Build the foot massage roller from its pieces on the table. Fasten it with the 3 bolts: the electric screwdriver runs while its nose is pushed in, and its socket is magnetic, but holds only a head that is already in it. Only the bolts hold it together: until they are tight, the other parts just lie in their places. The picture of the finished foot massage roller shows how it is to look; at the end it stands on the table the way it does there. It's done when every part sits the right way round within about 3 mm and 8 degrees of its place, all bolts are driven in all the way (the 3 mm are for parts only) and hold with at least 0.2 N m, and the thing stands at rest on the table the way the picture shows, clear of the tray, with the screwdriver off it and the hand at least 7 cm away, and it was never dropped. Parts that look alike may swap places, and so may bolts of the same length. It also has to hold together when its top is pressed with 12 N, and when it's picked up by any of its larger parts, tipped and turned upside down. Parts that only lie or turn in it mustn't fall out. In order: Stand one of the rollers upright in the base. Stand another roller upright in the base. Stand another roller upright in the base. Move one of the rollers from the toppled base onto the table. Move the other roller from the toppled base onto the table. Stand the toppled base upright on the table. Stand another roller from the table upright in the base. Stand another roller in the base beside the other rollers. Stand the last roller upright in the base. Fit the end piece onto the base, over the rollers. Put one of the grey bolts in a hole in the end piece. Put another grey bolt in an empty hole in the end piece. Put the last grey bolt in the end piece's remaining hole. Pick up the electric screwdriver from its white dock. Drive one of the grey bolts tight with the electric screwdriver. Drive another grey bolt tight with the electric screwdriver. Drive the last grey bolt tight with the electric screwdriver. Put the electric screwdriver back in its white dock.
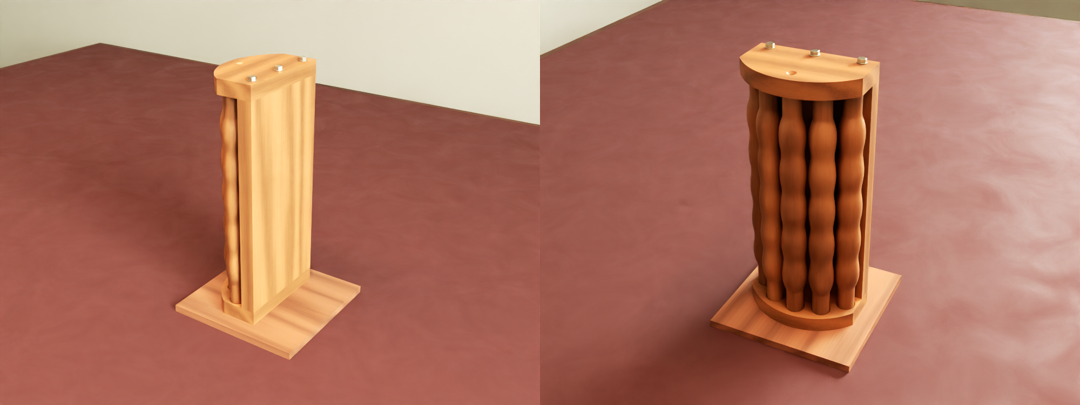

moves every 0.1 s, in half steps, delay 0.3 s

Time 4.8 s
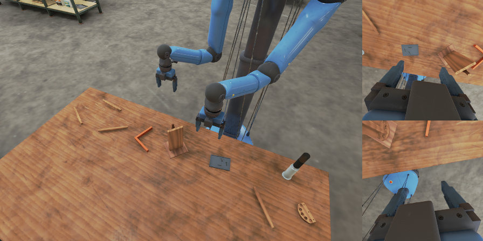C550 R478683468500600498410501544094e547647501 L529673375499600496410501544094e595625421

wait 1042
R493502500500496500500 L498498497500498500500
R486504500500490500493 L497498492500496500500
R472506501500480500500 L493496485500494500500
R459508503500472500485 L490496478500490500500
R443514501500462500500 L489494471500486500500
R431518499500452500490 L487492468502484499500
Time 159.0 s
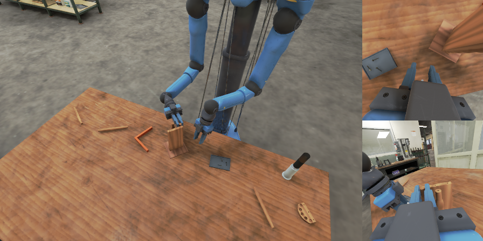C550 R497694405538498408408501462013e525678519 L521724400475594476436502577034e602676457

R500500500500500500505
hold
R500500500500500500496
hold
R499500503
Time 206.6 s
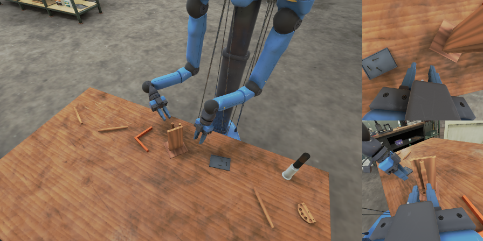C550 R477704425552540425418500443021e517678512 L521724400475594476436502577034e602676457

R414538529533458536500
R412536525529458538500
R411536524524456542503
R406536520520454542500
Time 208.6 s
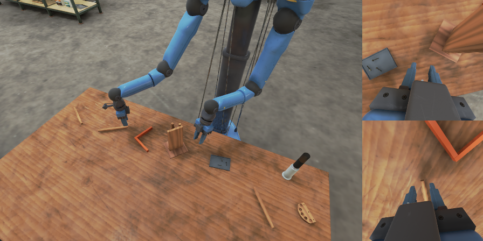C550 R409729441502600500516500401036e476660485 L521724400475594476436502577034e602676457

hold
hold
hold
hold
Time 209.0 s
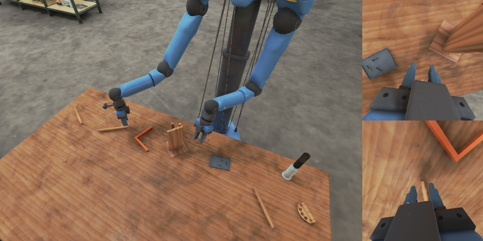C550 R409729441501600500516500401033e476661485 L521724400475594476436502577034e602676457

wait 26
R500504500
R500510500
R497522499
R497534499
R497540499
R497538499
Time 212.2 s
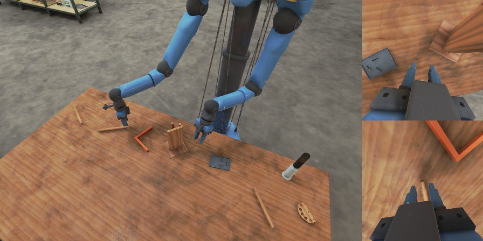C550 R409732441501600500516500401033e475660484 L521724400475594476436502577034e602676457

R498528501
R500520500
R500510500
R500504500
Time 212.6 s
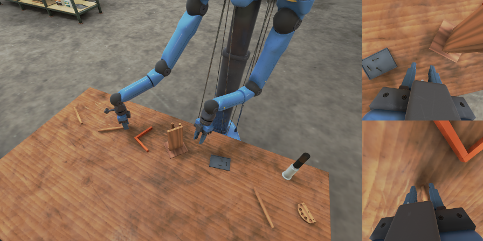C550 R408740441502600500516500401033e473658483 L521724400475594476436502577034e602676457

hold
hold
R501500502500500500466
R501500502
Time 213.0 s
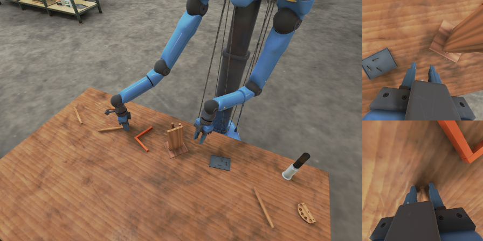C550 R408742441501600500516500401033e472657482 L521724400475594476436502577034e602676457

hold
hold
hold
hold
hold
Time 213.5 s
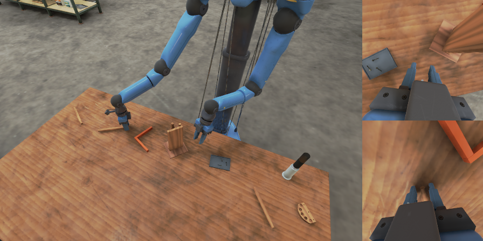C550 R408742441501600500516500401031e472657483 L521724400475594476436502577034e602676457

hold
R500498500
R500494500
R503486501
R503476501
R500468500
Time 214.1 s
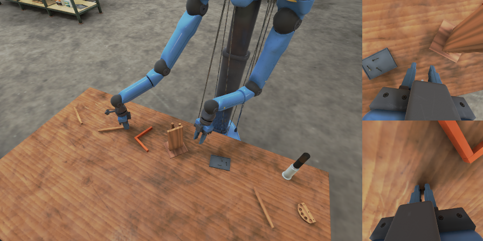C550 R408742441501600500516500401013e472657483 L521724400475594476436502577034e602676457

R500472500
R501480502
R499488503
R498496501
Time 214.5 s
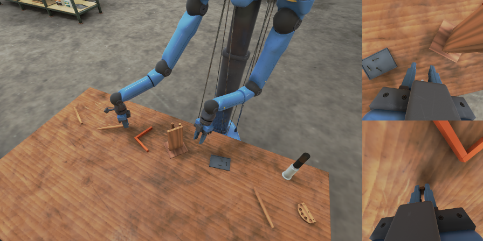C550 R408737441501600500516500401013e474659484 L521724400475594476436502577034e602676457

hold
hold
hold
hold
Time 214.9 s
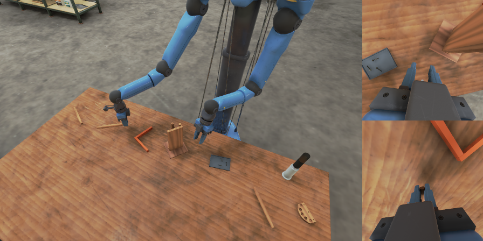C550 R408734441501600500516500401013e474659484 L521724400475594476436502577034e602676457

hold
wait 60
R502496499500504500500 L499498503498502501500
R504492495501508497500 L498498504498506504500
R512484490500514493500 L493496507497514507500
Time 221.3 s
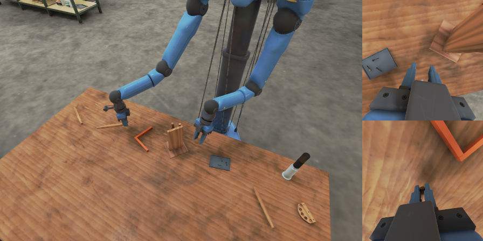C550 R408734441501600500516500401013e474659484 L521724400475594476436502577034e602676457

R519474485501522490500 L489494512494524509500
R529462479501532483500 L483490518491534515500
R538450471499540477500 L476486522490544521500
R548440467496546472500 L472484527489550524500
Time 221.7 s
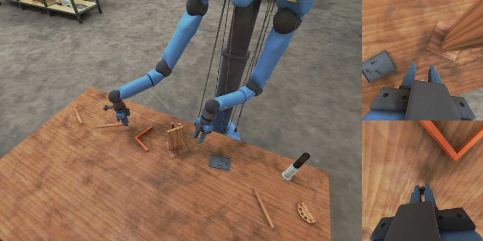C550 R410732440505600500508499400013e474659484 L520724401470592476442502582034e604677458

R557434463493548467500 L472482530492550524500
R566434463488548463500 L477484527495544522500
R573434465483548459500 L485488521497536518500
R575436469479544456500 L489492516500526514500
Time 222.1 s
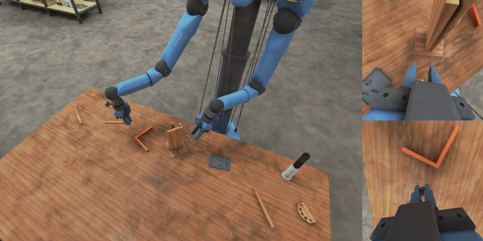C550 R419720433523597494476499403013e473657482 L514721407450585483473503596034e609677461

R577438468475540457500 L493494512499518510500
R578442469468538457500 L497498507500510504500
R577446475463534457500 L499500503
R573454480460532459500
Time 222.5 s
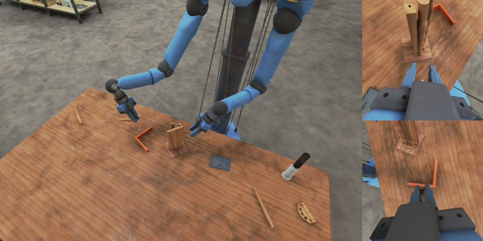C550 R435706425545584470444500417013e476661485 L511719412438578496497503600034e611678462

R567462483457530459500
R564470485454526461500
R560476486450524463500
R555484486448524467500
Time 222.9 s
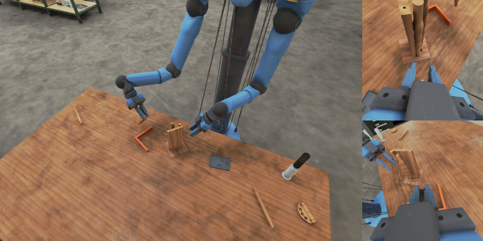C550 R453694420555551434423501436013e491671497 L511719412437578498500503600034e611678462

R551488491446522468500
R544494495447518470500
R535502499451516472500
R527508502457514477500
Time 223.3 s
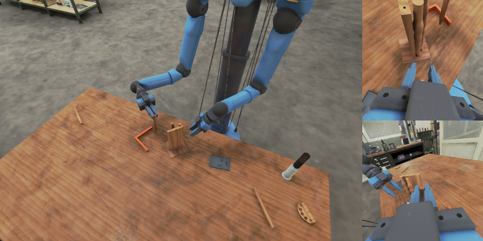C550 R464690417551513415414500448013e503676504 L511719412437578498500503600034e611678462

R521510503466510484500
R514508503476506489500
R508504502486504492500
R504502500493502497500
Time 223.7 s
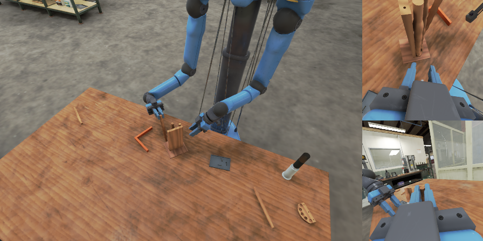C550 R472691417539471413409501459013e512677509 L511719412437578498500503600034e611678462

hold
hold
hold
hold
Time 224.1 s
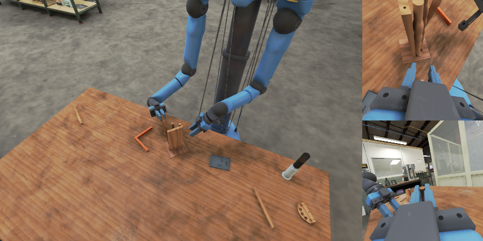C550 R473692417536464414408501461013e512677508 L511719412437578498500503600034e611678462

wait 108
R500500500
R501502497
R501504494
R503508493
R504510491
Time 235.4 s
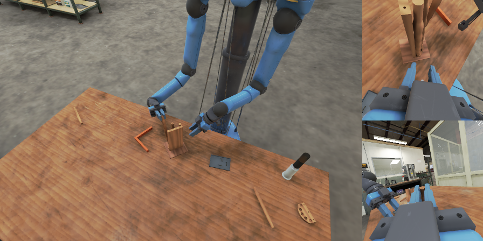C550 R473692417536464414408501460013e511677508 L511719412437578498500503600034e611678462

R504510488
R504508491
R502506496
R502506499
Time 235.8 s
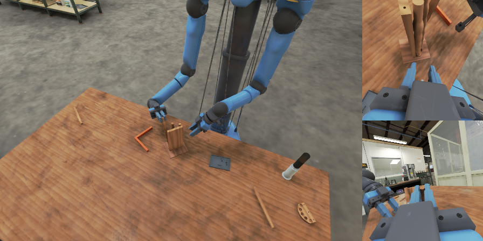C550 R474694415536464414408501460013e510677507 L511719412437578498500503600034e611678462

R502504499
R500502500
hold
R499500503
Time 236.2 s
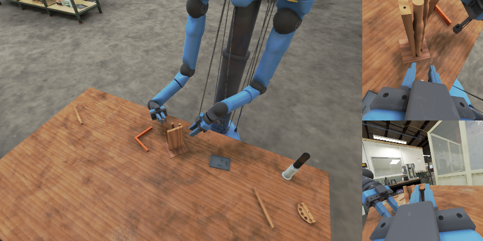C550 R474696414536464414408501461013e509677506 L511719412437578498500503600034e611678462

R498500504
R499500503
R502498496504500502500
R507496488508500505500
R511492481514502508500
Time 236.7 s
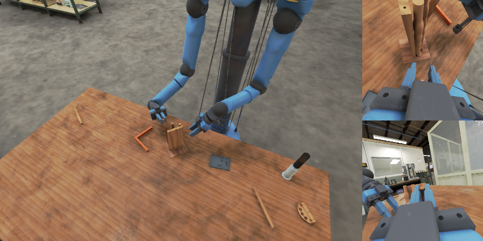C550 R474696415536464414408501460013e509677506 L511719412437578498500503600034e611678462

R513494475517502508500
R513496473518500510500
R514498470520500509500
R515500467521500508500
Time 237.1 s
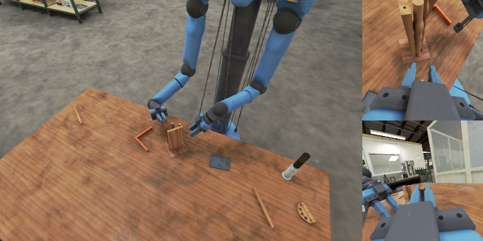C550 R475695412537471412408501461013e511677507 L511719412437578498500503600034e611678462

R515502467520500509500
R516504469520500509500
R514504474516500506500
R509504480509500504500
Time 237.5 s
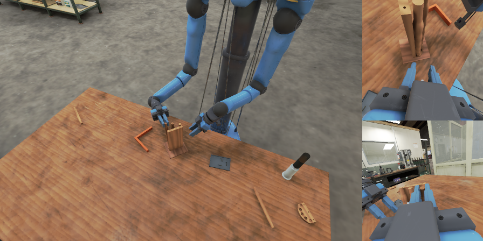C550 R479694404539489409408500461013e514678508 L511719412437578498500503600034e611678462

R504502488506500501500
hold
hold
hold
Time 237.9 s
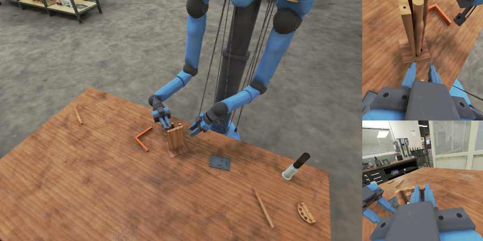C550 R481695399539499408408500461013e514678508 L511719412437578498500503600034e611678462

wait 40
R499502503
R497502502
hold
R498500501
hold
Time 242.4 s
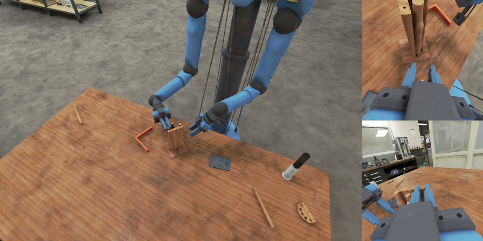C550 R481695399539500408408501461013e514678508 L511719412437578498500503600034e611678462

hold
R498500501501500502514
R499500503501500502505
hold
hold
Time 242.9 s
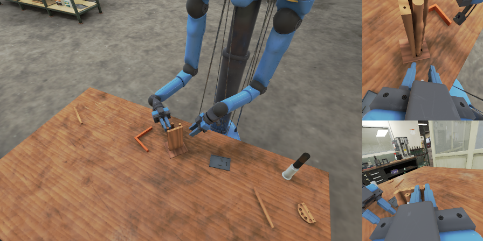C550 R481695399539501408408501461013e514678508 L511719412437578498500503600034e611678462

hold
hold
R497498507
R493498519
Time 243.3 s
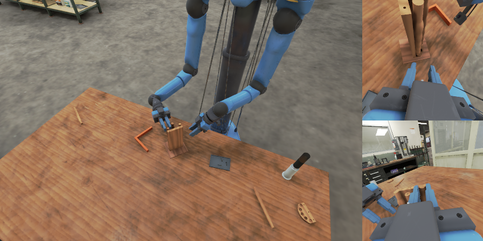C550 R481695399539501408408500461018e514678508 L511719412437578498500503600034e611678462

R491500523
R493500519
R495498510
hold
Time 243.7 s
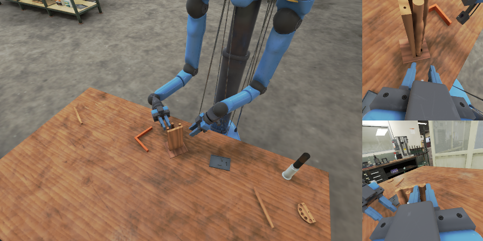C550 R480695402539501408408500461018e515678509 L511719412437578498500503600034e611678462

R500500500
hold
hold
hold
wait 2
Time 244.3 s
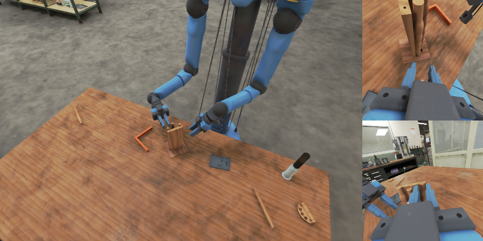C550 R479695404539501408408500461018e515678509 L511719412437578498500503600034e611678462

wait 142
L502500499
L506500494499504498500
L516502488500508496500
L528504477501512494500
L540506465499520491500
L552508451497528488500
L562508441496532483500
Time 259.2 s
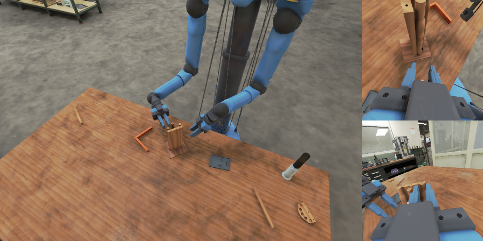C550 R479695404539501408408500461018e515678509 L512719411439579499503503600034e610678461

L572508435495536482500
L579508431494538480500
L580510428493538481500
L581510427491540482500
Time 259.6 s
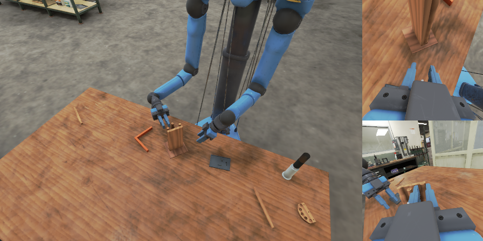C550 R479695404539501408408500461018e515678509 L524721401448585509522503597034e607677455

L581510427490540480500
L583510426488540481500
L584508423486540483500
L582506424485538484500
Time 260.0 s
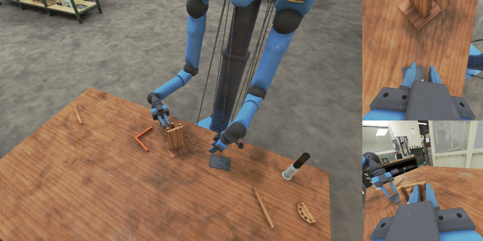C550 R479695404539501408408500461018e515678509 L544724384467593519554502584034e602672439

L580506425484538486500
L579508423483540487500
L578508422481540489500
L576506423481540489500
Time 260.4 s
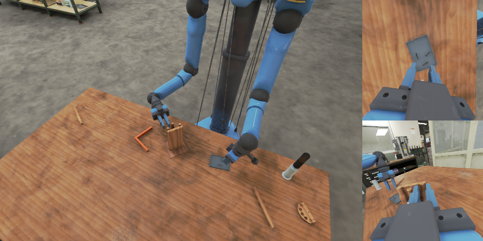C550 R479695404539501408408500461018e515678509 L562726368485597517576500565034e602668428

L573508428482536490500
L565510435483532492500
L552508448485526495500
L539504461489520498500
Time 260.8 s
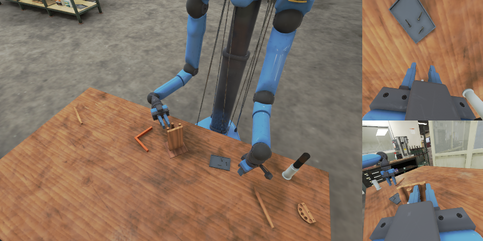C550 R479695404539501408408500461018e515678509 L578727353497599510591499542034e604665422

L525502472492514498500
L514500484494508499500
L506500494
L502500499497500499500
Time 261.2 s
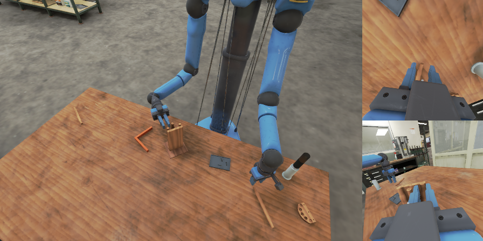C550 R479695404539501408408500461018e515678509 L591729342502600501597498522034e606662416

hold
hold
hold
hold
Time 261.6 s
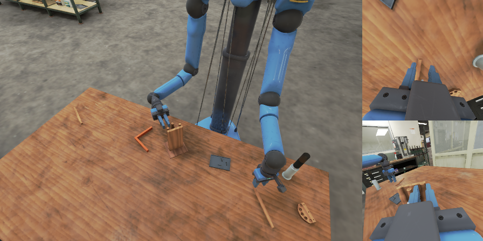C550 R479695404539501408408500461018e515678509 L593729339503600498598498519034e607662416

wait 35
L500504500
L497512499
L496526498
L494536499
L494538499
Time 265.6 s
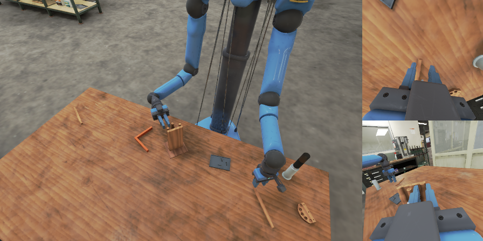C550 R479695404539501408408500461018e515678509 L593729339503600498598498519034e607662416

L496536498500500500500
L497528499
L498518501
L498510501
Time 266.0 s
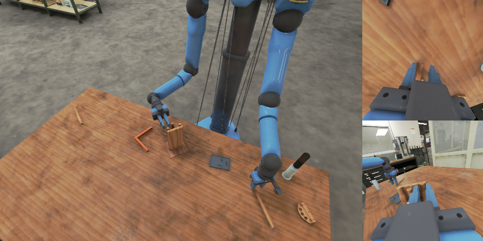C550 R479695404539501408408500461018e515678509 L591737339503600498598497518034e606660414

L500504500
hold
L500500500
L500500500500500500466
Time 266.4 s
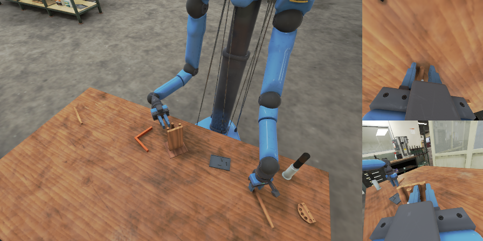C550 R479695404539501408408500461018e515678509 L591742339503600498598497518034e606659412

hold
hold
hold
hold
hold
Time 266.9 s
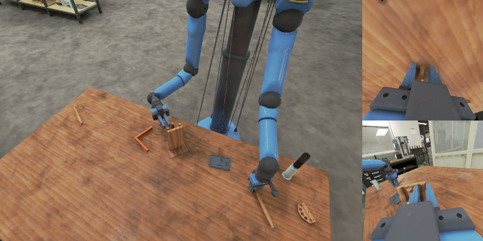C550 R479695404539501408408500461018e515678509 L591742339503600498598498518026e605659412

hold
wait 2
L500492500
L498484501
L500474500
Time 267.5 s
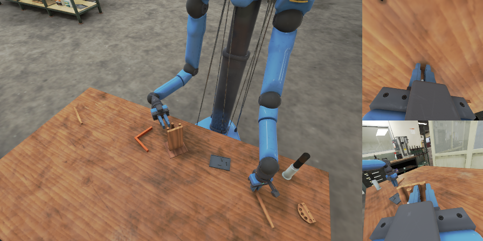C550 R479695404539501408408500461018e515678509 L591742339503600498598498518014e605659412

L500468500
L500472500
L500482500
L500492500
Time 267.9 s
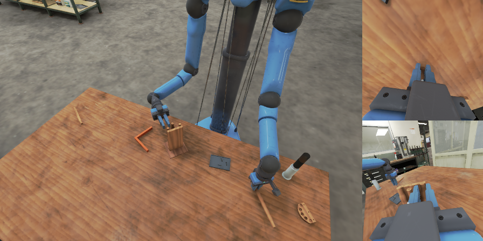C550 R479695404539501408408500461018e515678509 L591736339503600498598498518014e606660414

hold
hold
hold
hold
